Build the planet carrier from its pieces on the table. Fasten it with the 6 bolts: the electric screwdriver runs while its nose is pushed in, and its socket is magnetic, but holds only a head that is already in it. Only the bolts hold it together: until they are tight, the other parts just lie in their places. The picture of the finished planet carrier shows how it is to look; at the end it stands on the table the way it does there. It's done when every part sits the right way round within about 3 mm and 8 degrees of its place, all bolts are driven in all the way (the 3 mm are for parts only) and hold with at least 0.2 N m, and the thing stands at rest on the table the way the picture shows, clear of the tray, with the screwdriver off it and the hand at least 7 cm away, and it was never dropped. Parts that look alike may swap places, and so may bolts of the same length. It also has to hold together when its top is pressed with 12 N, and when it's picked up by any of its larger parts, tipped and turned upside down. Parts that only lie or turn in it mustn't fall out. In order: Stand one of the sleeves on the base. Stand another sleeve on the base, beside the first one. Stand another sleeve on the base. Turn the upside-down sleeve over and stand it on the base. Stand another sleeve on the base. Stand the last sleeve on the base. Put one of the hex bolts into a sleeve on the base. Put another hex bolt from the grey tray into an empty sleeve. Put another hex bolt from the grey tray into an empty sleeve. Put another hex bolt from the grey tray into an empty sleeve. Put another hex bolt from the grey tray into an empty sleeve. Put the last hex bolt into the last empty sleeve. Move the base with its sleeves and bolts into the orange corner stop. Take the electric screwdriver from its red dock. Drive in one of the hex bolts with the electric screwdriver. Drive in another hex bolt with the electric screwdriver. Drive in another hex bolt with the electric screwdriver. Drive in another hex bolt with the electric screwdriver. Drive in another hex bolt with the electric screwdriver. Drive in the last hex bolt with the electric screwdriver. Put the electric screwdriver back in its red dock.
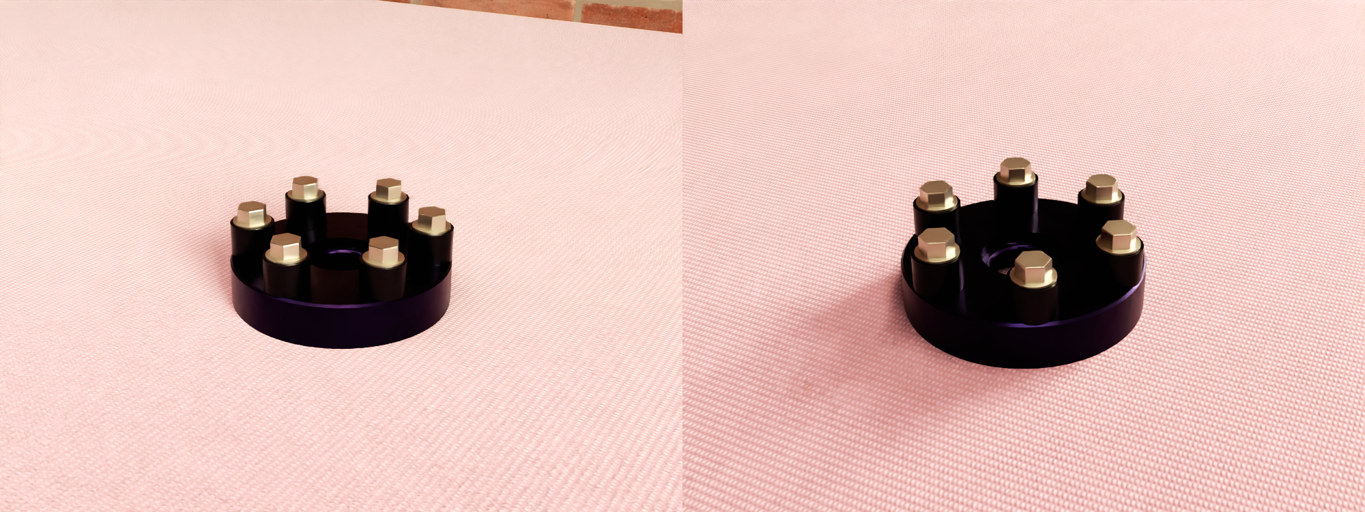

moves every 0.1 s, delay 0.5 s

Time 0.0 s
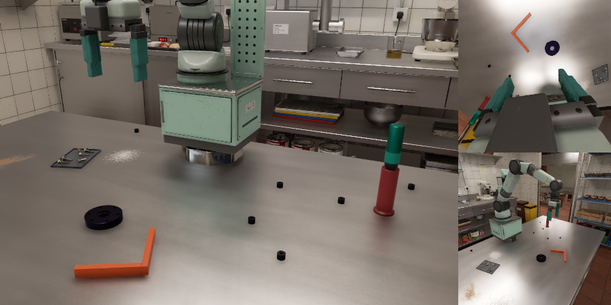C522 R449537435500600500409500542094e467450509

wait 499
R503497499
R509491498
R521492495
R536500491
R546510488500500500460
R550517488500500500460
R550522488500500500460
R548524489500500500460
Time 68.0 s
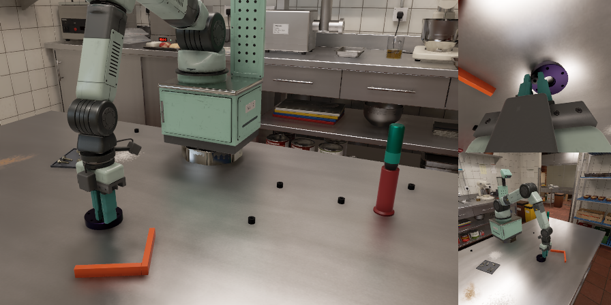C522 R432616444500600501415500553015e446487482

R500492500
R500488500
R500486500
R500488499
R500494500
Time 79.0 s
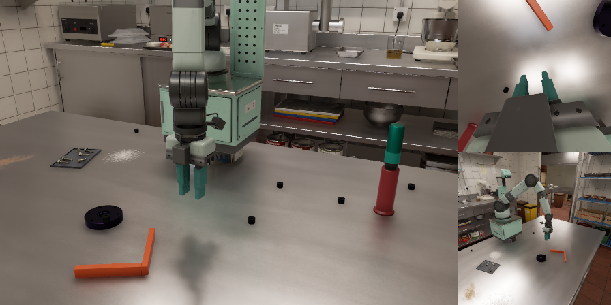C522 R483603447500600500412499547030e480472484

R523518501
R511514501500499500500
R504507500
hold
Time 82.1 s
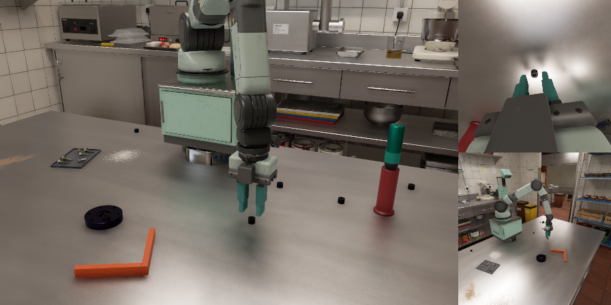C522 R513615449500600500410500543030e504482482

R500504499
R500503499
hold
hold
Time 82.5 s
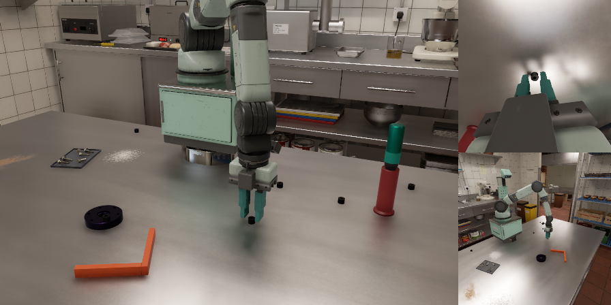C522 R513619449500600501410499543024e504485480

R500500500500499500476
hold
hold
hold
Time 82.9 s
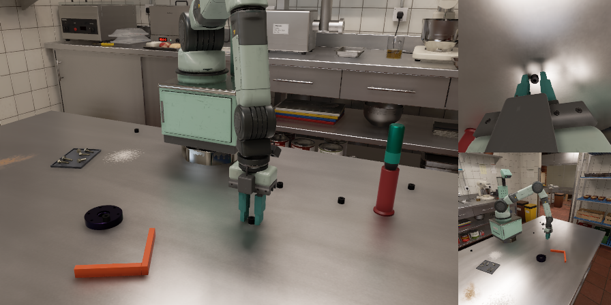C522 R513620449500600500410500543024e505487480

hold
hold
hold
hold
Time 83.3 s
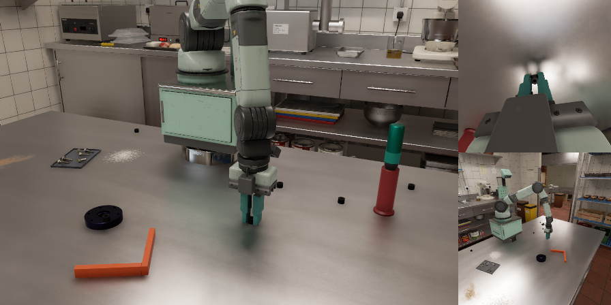C522 R513621449500600500409500542015e505487480

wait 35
R498494501500501500500
R495484501
R483477500500501500500
R469475500500502500500
R457476501
R453482502500502500500
R450487502500502500500
R448490501500502500500
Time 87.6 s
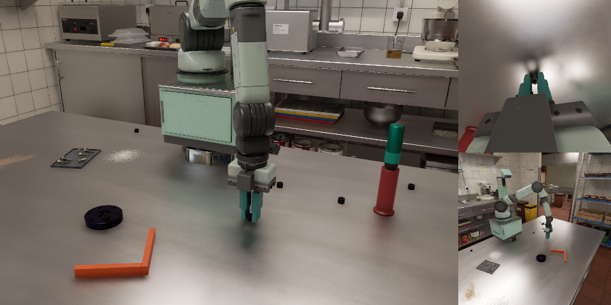C522 R512618449500600500410500543015e504484481

R448493501
R447495501501502500500
R448497502
R447498502500502501500
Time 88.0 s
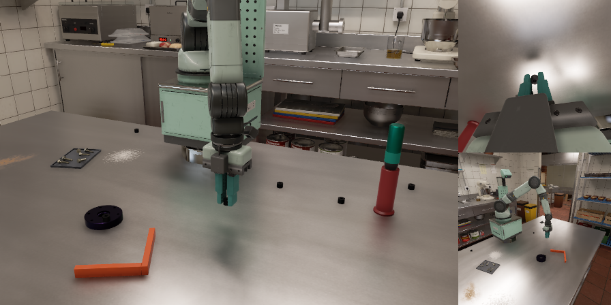C522 R496608450500600500411500545015e491475483

R447500502
R447502501500502500500
R451505501500502500500e460508505
R457508502
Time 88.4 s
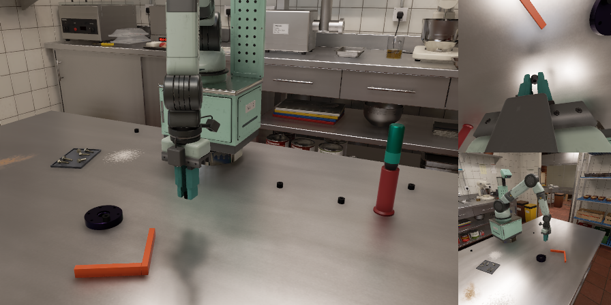C522 R474605450500600500412500547015e475472484

R467511502500502500500
R478513501
R489511500
hold
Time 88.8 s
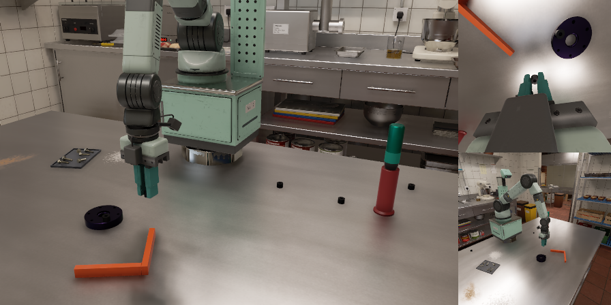C522 R452605451500600500413500550015e459473486

R499501500
hold
hold
hold
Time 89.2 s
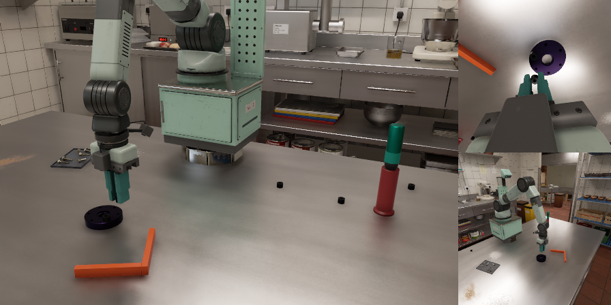C522 R438609451501600501414500552015e448478487

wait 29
R500501500
R500503500
R500506499
R500508499
R501510499
R501509500
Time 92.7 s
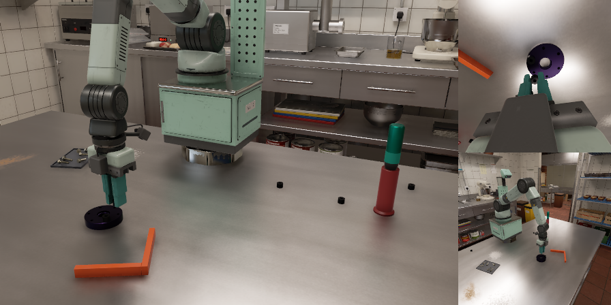C522 R437611451500600501414500552015e447479486

R500507500
R499504499
R500503499
R500503500
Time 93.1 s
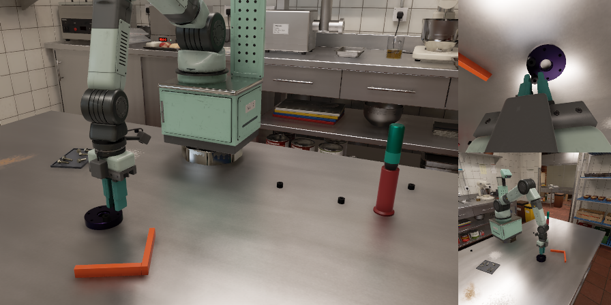C522 R437613451500600501414500552015e447481485

R500502500500501500515
hold
hold
hold
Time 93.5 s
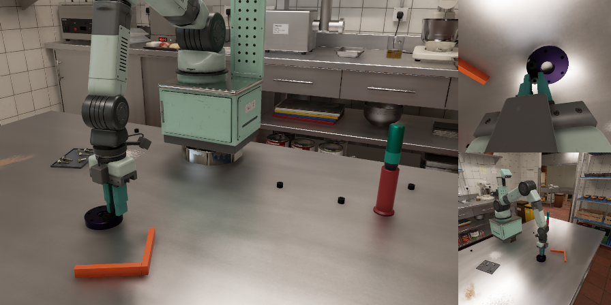C522 R437616451500600501414500552015e446483484

R501499500
R501493500
R500488500
R500486500
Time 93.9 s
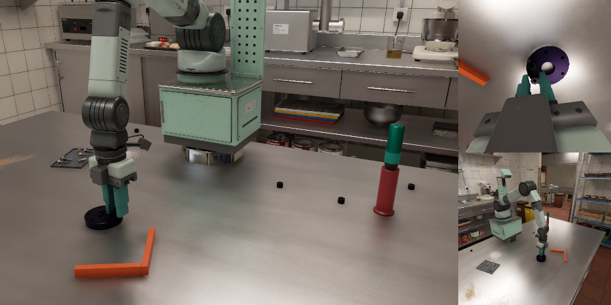C522 R437617451500600501415500553029e447484484

R500487500
R500492500
hold
hold
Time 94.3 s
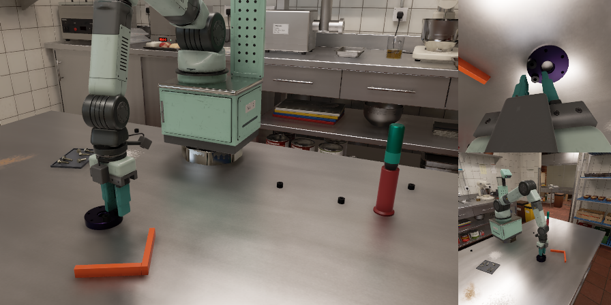C522 R437615451500600500415500552030e447483484

hold
hold
hold
hold
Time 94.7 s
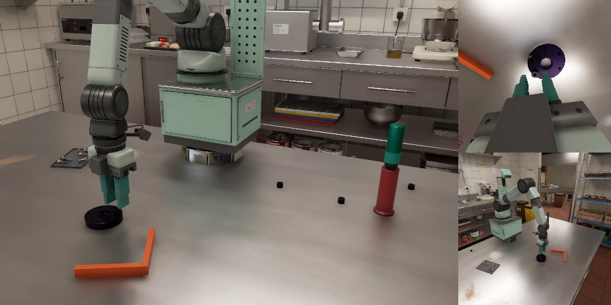C522 R437611451500600500415500553030e447479486

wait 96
R503496501500499500500
R508487503
R519481507500498500500
R534481512
R546485517500498500500
R550489519
R551492520500499500500
R551495521500499500500
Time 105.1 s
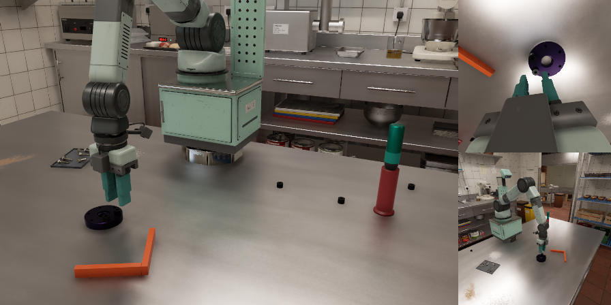C522 R438608451500600501414500552030e449477487

R551497522500499500500
R552498522500499500500
R552500522
R552501523500498499500
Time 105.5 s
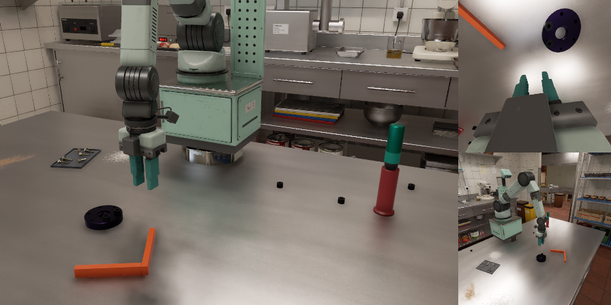C522 R455602458500600500413500550030e461468490

R551503524
R552505525
R551506525501499500500
R550507525
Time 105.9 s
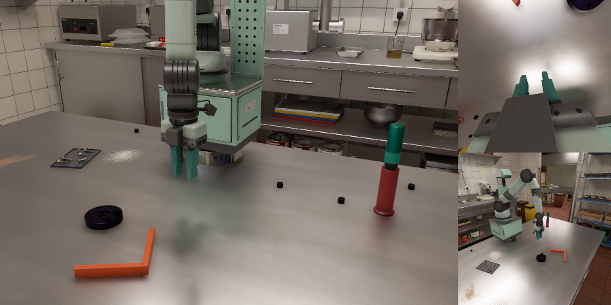C522 R477600467499600500413500548030e477463491

R550508525500499500500
R548511525500498500500
R546514524
R542517522500498499500
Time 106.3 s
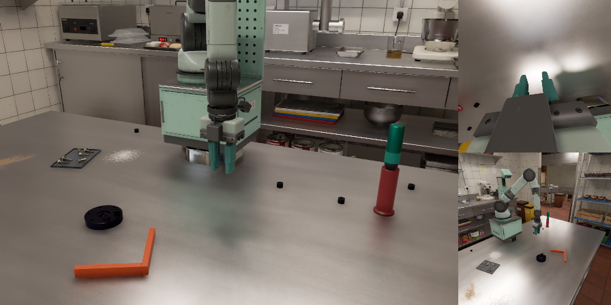C522 R498601477500600500412500547030e495463494

R533518517
R520519511500499500500
R510515505500499500500
R504508502
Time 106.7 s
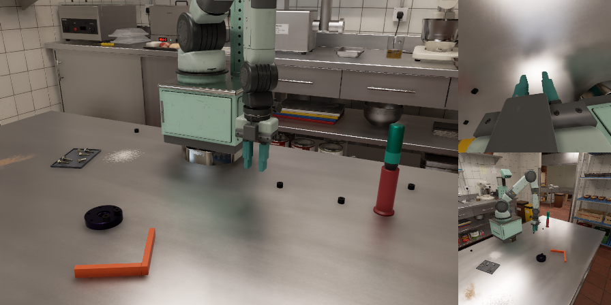C522 R519605487499600500411499545030e514465499

hold
R500500500
hold
hold
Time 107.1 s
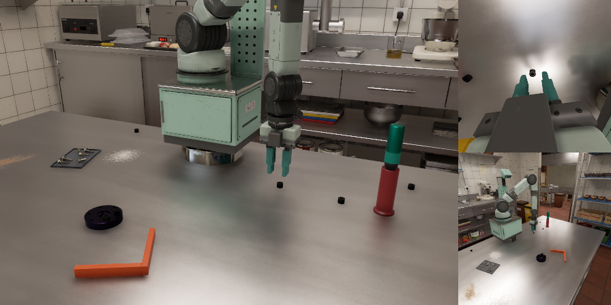C522 R533612495499600500410499543030e528472502

hold
hold
hold
hold
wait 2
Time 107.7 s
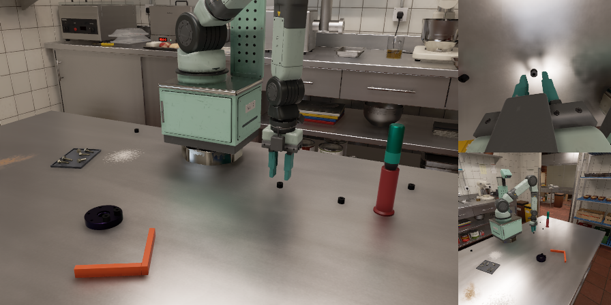C522 R534614495500600500410500543030e529474501

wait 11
R500500500500500500494
R501503500
R501506499
R501509499
R500510499
R500509500
R500507500
R500505500
R500504500
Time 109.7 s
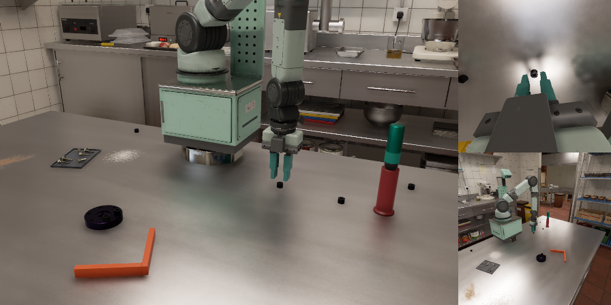C522 R534616495499600500410499543024e529476501

R500503500
hold
hold
R500500500500500500476
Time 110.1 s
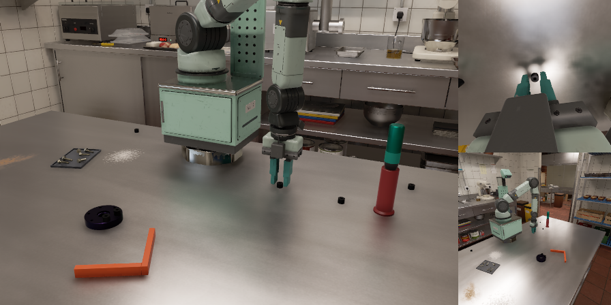C522 R534619495500600500410500543024e530479499

hold
hold
hold
hold
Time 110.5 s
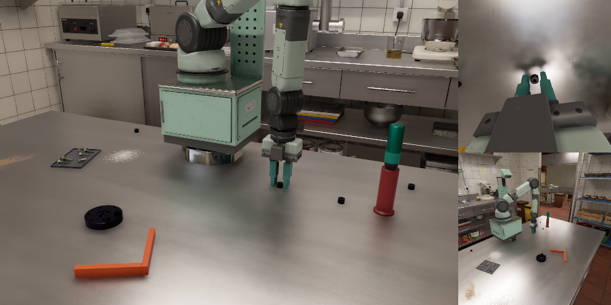C522 R534621495500600500410500543024e531480498

hold
hold
hold
hold
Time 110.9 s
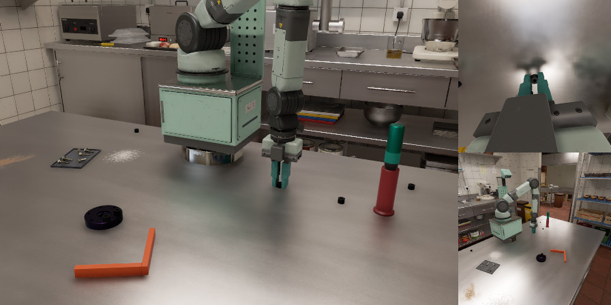C522 R534621495500600500410500543015e531480498

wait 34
R498495499
R495485497
R486478492500501500500
R473476486
R463479482500501500500
R456483480500502500500
R454487479
R454489479500501500500
R453490479500501500500
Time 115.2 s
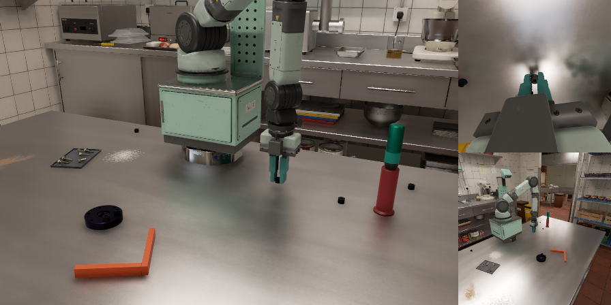C522 R531615493500600500410500543015e527475499

R451492479
R452493479500501501500
R451494478
R450495480500501500500
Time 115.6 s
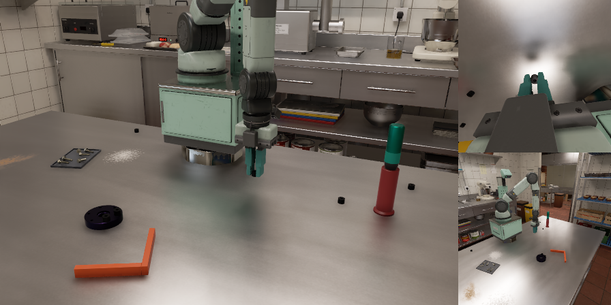C522 R514608485500600500411500545015e510468495

R449496481500501500500
R449498481500501500500
R449499481
R449499482500501500500
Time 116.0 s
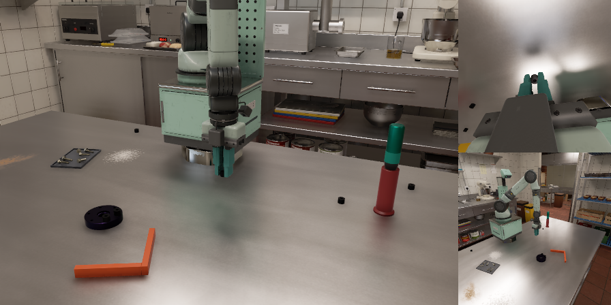C522 R494604476500600500411500546015e491465491

R449499482
R450501483500501501500
R449502485500502501500
R449504485
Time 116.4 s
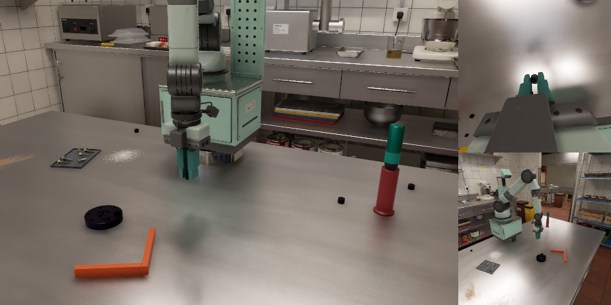C522 R473602468500600500412500547015e474465490

R448506485499501500500
R452509486499501500500
R458511488500502500500
R466513491
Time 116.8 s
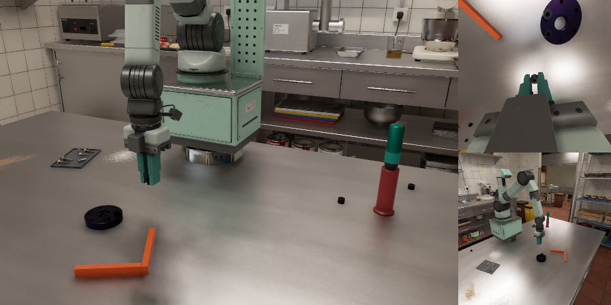C522 R452602460500600500412500548015e457468491

R477514494
R488512497499501501500
hold
hold
